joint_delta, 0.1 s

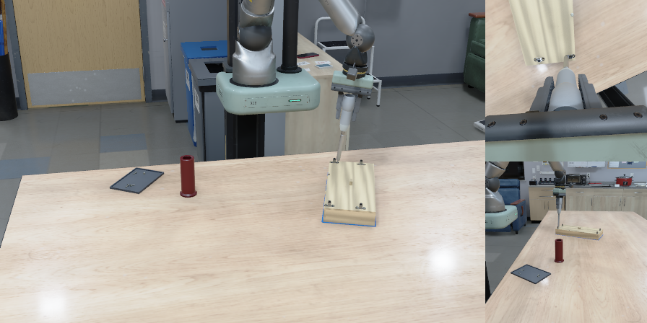R joints 1 31 35 117 -30 46 75, 430 187 189, -3 -10 -99, -35 -93 11, 35. Torso joints 564. Base. Camera 2040 -420 771, -90 17 -39, 19 98 0

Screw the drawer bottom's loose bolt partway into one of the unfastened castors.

R499501499498500501500490
